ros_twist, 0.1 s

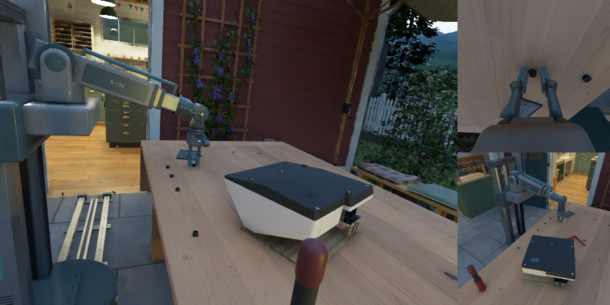R 541 57 783, -2 6 -100, -96 -27 0, 23. Base. Camera 263 -1073 1163, 35 90 -26, 94 -34 10

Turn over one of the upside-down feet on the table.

twist: {linear: {x: -0.002, y: 0.006, z: 0.002}, angular: {x: -0.62, y: -0.18, z: -0.01}}
gripper: {position: 0.023}
cmd_vel: {linear: {x: 0.000, y: 0.000}, angular: {z: 0.00}}
